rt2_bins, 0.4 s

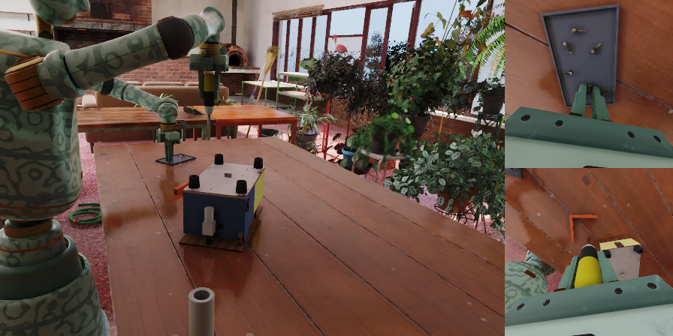R 541 -64 327, 0 1 -100, 85 -52 0, 33. L 493 337 15, 0 0 -100, 24 -97 0, 11. Base. Camera 182 -1217 459, 39 87 -29, 92 -40 4

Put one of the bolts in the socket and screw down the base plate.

0 128 128 128 128 128 128 203 127 128 128 128 128 128 245 128 128 128
